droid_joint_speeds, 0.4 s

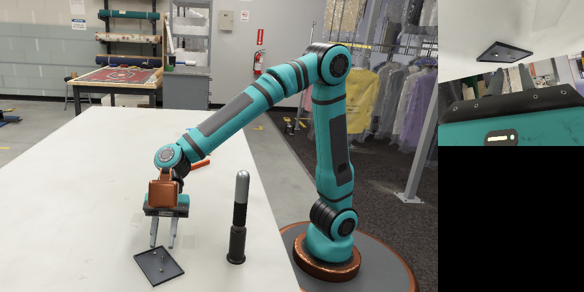R joints -14 11 114 68 53 -109, 703 334 45, 12 80 -59, -99 16 1, 32. Base. Camera 688 991 534, -16 -93 -34, -99 15 5

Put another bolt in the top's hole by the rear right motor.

[0.00, 0.00, 0.00, 0.00, 0.00, 0.00, 0.71, 0.000, 0.000, 0.000]
